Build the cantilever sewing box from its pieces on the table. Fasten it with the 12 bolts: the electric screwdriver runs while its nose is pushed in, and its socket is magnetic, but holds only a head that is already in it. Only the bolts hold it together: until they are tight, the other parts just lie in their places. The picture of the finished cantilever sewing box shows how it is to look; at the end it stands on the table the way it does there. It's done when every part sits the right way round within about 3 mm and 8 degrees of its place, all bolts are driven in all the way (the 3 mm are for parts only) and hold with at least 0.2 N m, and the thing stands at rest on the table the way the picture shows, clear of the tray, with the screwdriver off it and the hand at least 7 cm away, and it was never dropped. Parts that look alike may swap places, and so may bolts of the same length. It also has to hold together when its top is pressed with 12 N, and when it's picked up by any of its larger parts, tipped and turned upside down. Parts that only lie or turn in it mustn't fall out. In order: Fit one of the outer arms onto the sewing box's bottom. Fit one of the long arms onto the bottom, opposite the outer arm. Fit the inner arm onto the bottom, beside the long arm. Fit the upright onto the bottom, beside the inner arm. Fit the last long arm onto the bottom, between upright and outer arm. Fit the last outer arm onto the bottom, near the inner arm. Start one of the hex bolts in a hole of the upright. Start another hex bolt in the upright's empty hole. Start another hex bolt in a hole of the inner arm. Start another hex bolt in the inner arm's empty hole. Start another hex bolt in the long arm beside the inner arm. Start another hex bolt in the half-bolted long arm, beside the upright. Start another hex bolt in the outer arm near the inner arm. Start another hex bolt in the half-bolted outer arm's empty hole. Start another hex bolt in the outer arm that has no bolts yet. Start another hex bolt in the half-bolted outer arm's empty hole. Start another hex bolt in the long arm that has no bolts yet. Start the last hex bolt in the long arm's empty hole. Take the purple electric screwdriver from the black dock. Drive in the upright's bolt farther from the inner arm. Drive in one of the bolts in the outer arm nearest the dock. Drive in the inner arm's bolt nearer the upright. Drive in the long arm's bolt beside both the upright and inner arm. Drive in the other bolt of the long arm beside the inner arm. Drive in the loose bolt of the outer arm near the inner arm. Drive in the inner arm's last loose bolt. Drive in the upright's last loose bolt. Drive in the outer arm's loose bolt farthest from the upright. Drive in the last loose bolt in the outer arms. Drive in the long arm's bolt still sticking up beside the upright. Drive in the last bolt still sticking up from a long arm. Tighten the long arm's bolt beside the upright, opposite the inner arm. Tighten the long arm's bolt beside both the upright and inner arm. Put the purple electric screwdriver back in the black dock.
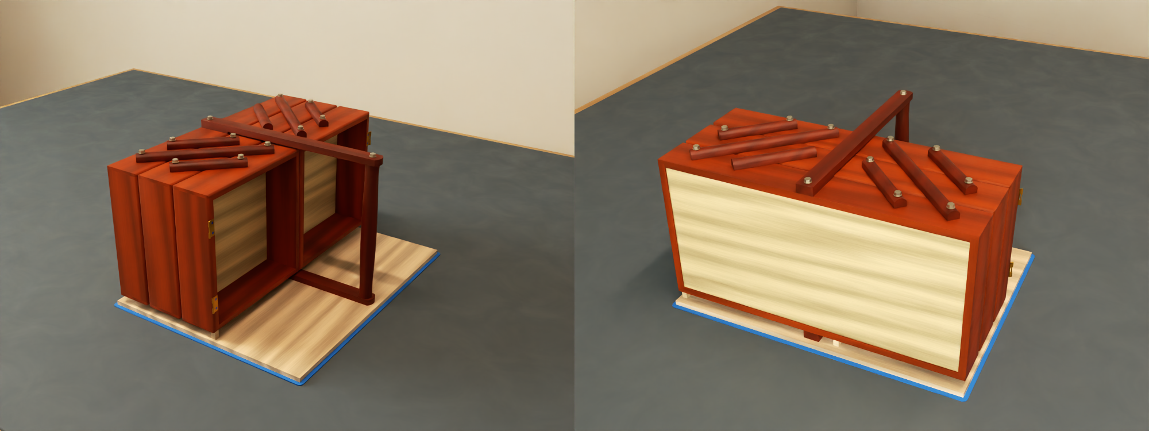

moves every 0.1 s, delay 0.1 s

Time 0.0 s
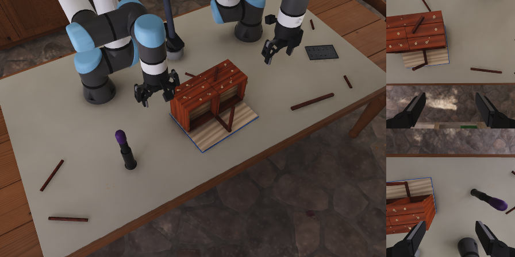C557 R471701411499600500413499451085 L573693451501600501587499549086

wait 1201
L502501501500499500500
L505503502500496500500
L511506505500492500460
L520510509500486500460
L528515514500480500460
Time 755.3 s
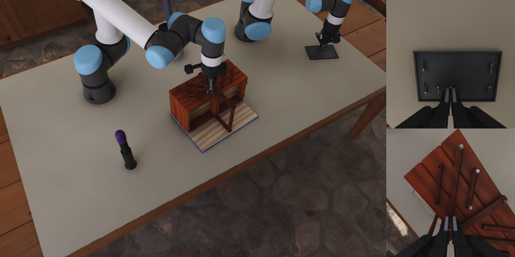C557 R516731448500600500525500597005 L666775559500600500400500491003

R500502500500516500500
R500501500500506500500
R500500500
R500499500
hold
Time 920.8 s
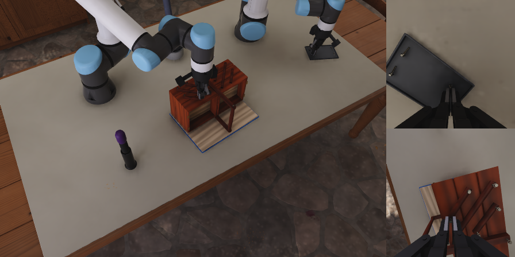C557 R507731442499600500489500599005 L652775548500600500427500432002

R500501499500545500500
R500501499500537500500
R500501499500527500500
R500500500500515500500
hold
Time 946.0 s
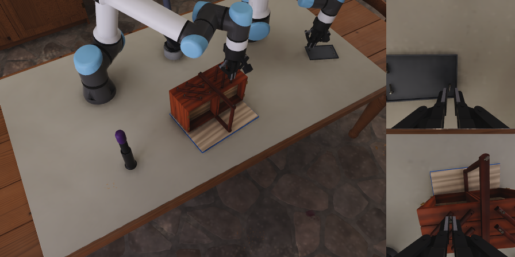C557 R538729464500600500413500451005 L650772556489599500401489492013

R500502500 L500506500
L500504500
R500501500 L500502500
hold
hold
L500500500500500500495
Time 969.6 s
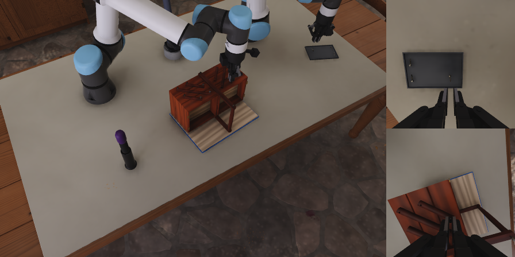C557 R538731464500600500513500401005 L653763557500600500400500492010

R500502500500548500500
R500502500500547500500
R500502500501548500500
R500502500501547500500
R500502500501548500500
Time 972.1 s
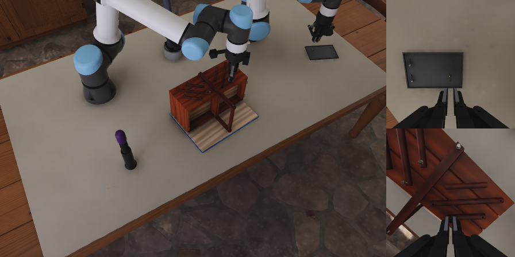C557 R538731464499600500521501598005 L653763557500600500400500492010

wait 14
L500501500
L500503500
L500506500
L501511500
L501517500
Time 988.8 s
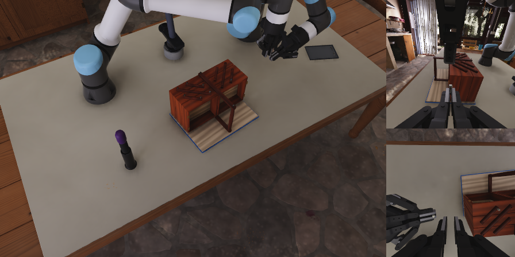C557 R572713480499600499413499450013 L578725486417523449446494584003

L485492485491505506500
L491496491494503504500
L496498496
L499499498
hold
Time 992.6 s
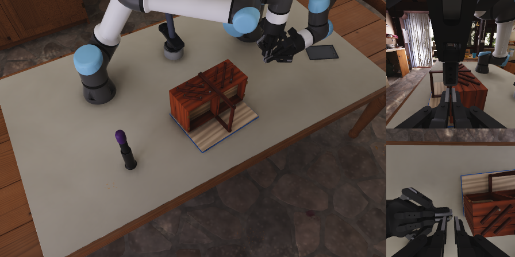C557 R572713480500600500413499451013 L574723481414513451451499587003

R500505501
R500506501
R500505500
R500503500
R500502500
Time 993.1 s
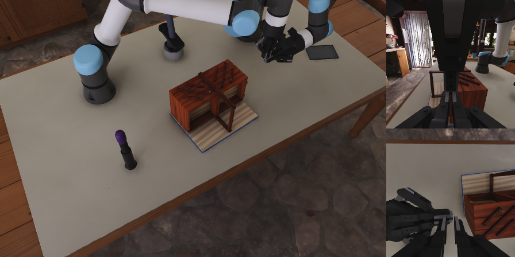C557 R572716480499600500413499451013 L574723481414513451451499587003

hold
hold
hold
R500500500500500500487
hold
hold
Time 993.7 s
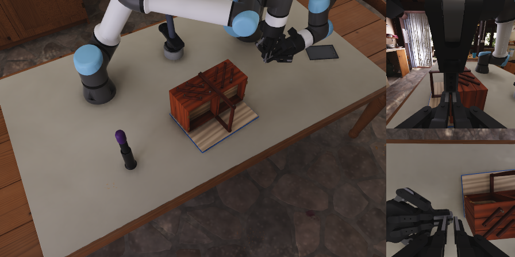C557 R572716480499600500413499451005 L574723481414513451451499587003

hold
hold
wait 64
L500500500500500500508
hold
hold
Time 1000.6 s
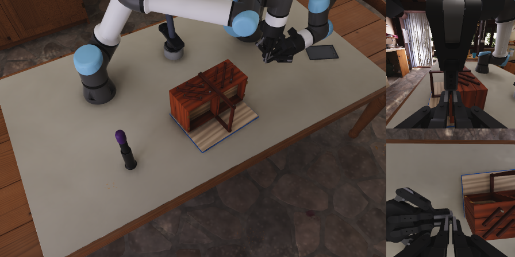C557 R571716480499600500413499450005 L574723481414513451451499587014

hold
hold
R499500499 L502499501
R497500499 L506499503
R493500498 L511499507499501499500
R487501498 L517500510499502498496
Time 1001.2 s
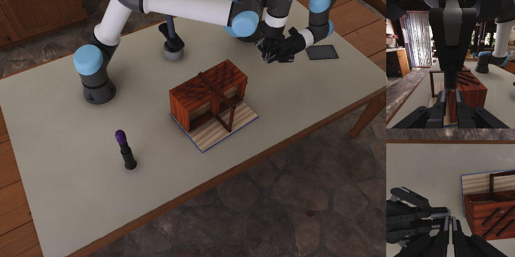C557 R571716480500600500413499450005 L575722482414513451451500587014

R479503498 L524502514498505496500
R472505499 L530504518496509493500
R464507500 L535509522494513489500
R459509500 L538513525493516485500
R460510500 L541515526491519482500
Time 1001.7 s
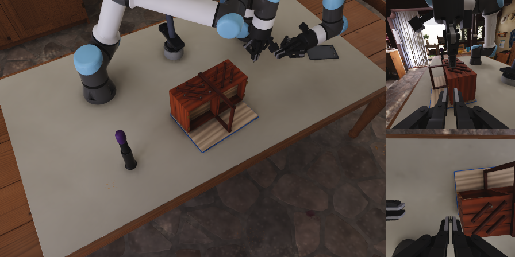C557 R556719479500600500413500450005 L591725492410522463465512593010

R465511501 L542516527490521481500
R473512501 L541518527491522481500
R480512501 L542519527491522480500
R489510501 L542518527491522480500
R496508500 L543517527491521480500
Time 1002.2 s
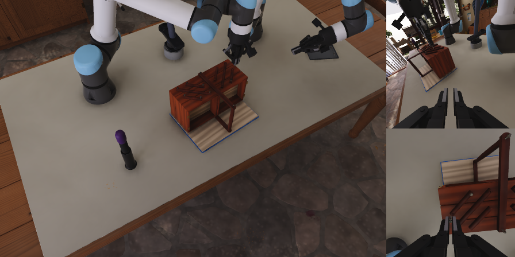C557 R540726480500600500413500451005 L616735508414551493513536592010

R499505500 L543517526491521480500
R499504500 L543517526491522480500
L543517526491522480500
L544517525490521480500
L544517525490521479500
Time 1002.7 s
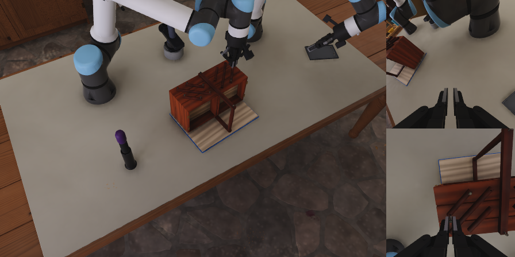C557 R540727480499600500413499450005 L637743521434575508554540574010

L544517526491521479500
L544516526491521479500
L543517525491521479500
L544516525490521479500
L544516525490521479500
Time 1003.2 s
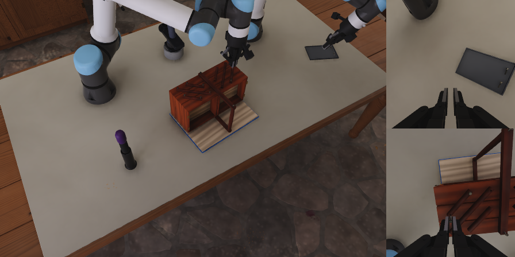C557 R540727480499600500413499450005 L662753536472595509590523536010

L539516522492519481500
L532516518493516484500
L524515513495512487500
L516513509496508490500
L509509504
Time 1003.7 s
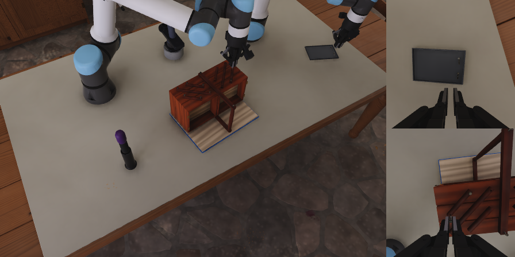C557 R540727480499600500413499450005 L678761545497600501600503509010

L504506501
hold
L500501500500501499500
hold
hold
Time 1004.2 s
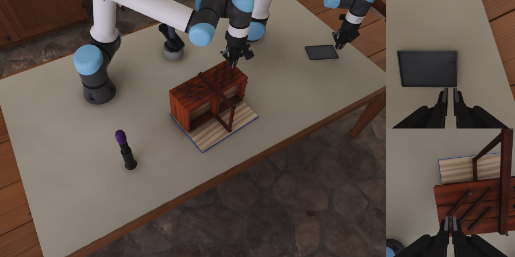C557 R540727480499600500413499450005 L679763545499600500600501508010

hold
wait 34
L500500500500500500505
R500501500 L500503501500500499500
L500507502500500498500
R501502501 L499513503500500496500
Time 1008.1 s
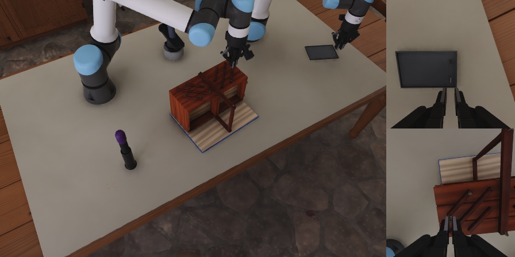C557 R540728480499600500413499451005 L679764545501600500600499508015

R501502501 L499519504501500494497
R500503500 L499520504501500494500
L499517504500500495500
R500502500 L499512502
L499509501
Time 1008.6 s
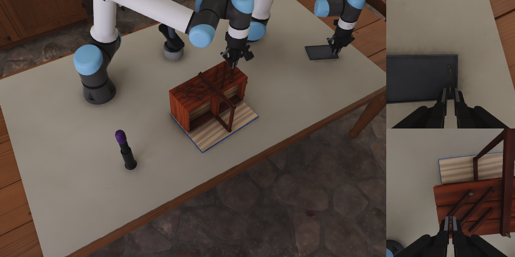C557 R540729480499600500413499451005 L678773547509600501599491508012

R500501500 L500504500500500499500
R500501500 L501502500
hold
L500501500
L500500500500500500496
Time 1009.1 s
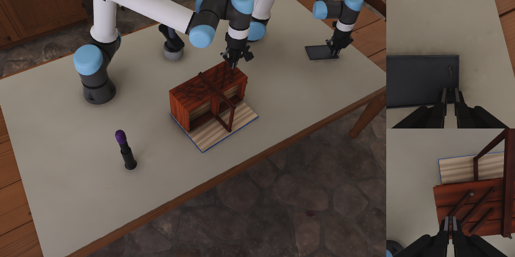C557 R540729480499600500413499451005 L679775547510599501599490508012

hold
R500501500
hold
hold
hold
hold
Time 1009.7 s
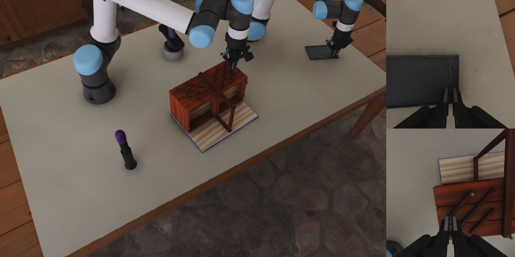C557 R540730480499600500413499451005 L679775547510599501599490508007

L498500500
L495500500
L493500500
L492500501
L493500501
L495500500500499500507
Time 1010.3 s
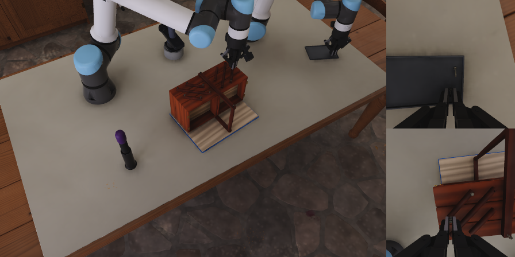C557 R540730480499600500413499451005 L675775547510599501599490508007

hold
L499500500
hold
hold
hold
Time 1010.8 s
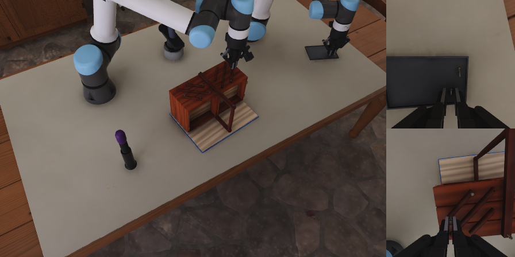C557 R540730480499600500413499451005 L674775547510599501599490509014

L500499500500500500496
L500495500
L500491499500500501500
L501487497500500504500
L501483495500500507500
L501483495499501507500
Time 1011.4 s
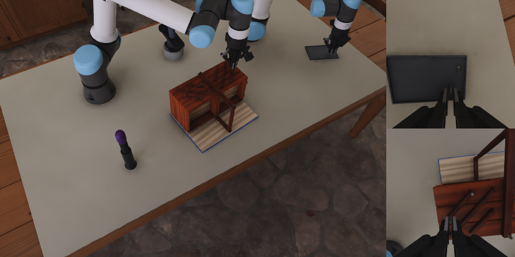C557 R540730480499600500413499451005 L675770546506600501599494509009

L501487496499501505500
L501493497500500503500
L500497499
hold
L500500500
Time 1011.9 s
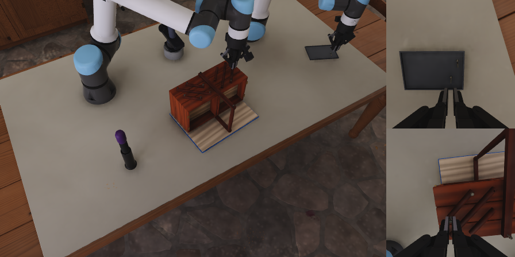C557 R540730480499600500413499450005 L675765545500600500600500508009

hold
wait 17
R500501500500494499500 L500502500
R500501500500485499500 L500505500
R500502500500473500500 L500509500
R500503499499462500500 L501514500
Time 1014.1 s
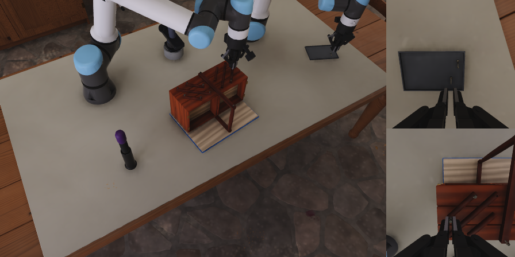C557 R540730480500600500432500427005 L675768545500600500600500508009

R500504499499456500500 L501516500
R500503500500455500500 L500515500
R500503500500455500500 L500511500500500500500
R500502500499455500500 L500508500
R499502500499454500500 L500505500
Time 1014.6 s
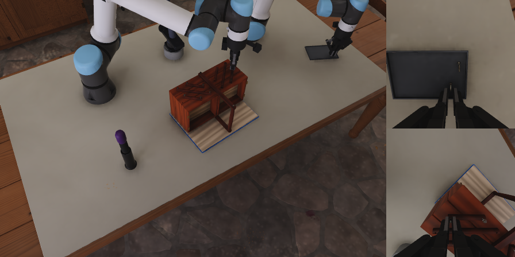C557 R540731480500600500502500400005 L675774545499600500600501508009

R499502500500455500500 L500503500
R499502499500455500500 L500502500
R500502499499455500500 L500501500500500500503
R500502499499455500500 L500501500500500500503
R500502499499455500500 L500501500500500500488
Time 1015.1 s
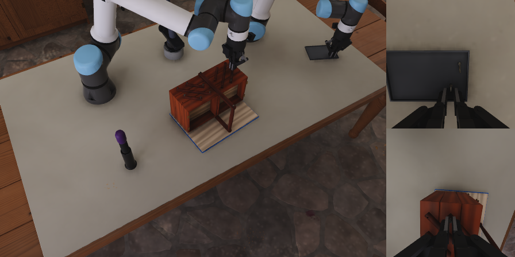C557 R540731480500600500577500436005 L675775545500600500600500508012

R500502500499455500500
R500502500499454500500
R500502500499454500500
R500502500500455500500
R500502499500455500500
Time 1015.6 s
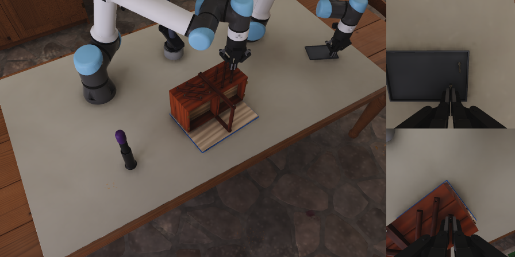C557 R540731480500600500599500516005 L675775545500600501600500508002

R500502499500455500500
R500502500499455500500
R501502500499455500500
R501503500499466500500
R500503500500485499500
